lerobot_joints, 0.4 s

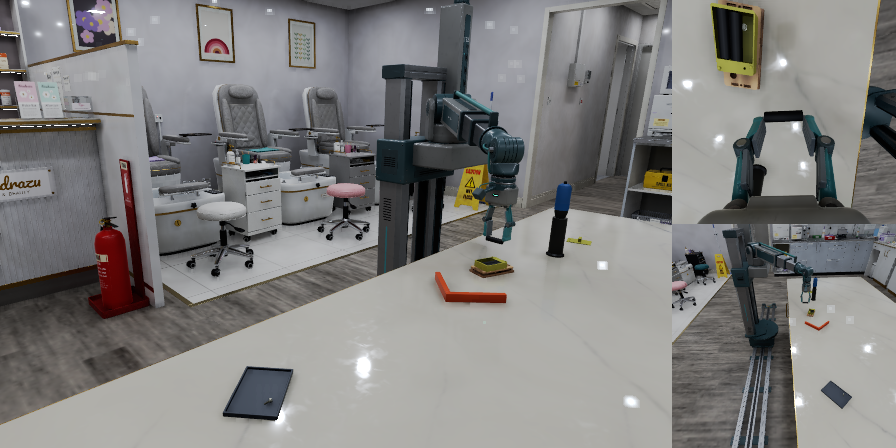R joints 43 81 75 76 -1 -80 56, 490 -416 76, 0 -2 -100, -99 15 0, 48. Torso joints 671. Base. Camera 1039 -1548 425, -70 66 -27, 69 73 0
{"j1.pos": 43.1, "j2.pos": 80.8, "j3.pos": 75.2, "j4.pos": 76.0, "j5.pos": -0.8, "j6.pos": -80.3, "j7.pos": 55.6, "grip.pos": 50, "t1.pos": 670.8, "forward.pos": 0.0, "left.pos": 0.0, "turn_left.pos": 0.0}

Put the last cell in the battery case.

{"j1.pos": 45.9, "j2.pos": 81.9, "j3.pos": 93.8, "j4.pos": 94.6, "j5.pos": 2.8, "j6.pos": -82.1, "j7.pos": 87.6, "grip.pos": 45, "t1.pos": 670.8, "forward.pos": 0.0, "left.pos": -0.3, "turn_left.pos": 0.0}
